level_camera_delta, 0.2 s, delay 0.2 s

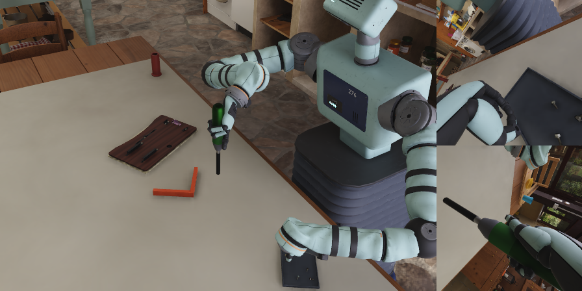R -39 684 984, -88 48 -7, 17 18 -97, 0, tips 57 79 66, 17 29 70, 4 21 57. L 191 973 812, -7 100 -3, -12 -3 -99, 0, tips 14 -33 90, 16 -44 91, 5 -36 60. Base. Camera 1003, 0 59 80, 100 0 0

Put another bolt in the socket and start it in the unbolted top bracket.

R504499500500499499500t497500502i500498493m500504494 L493482511496494512500t500499499i500501500m500500500
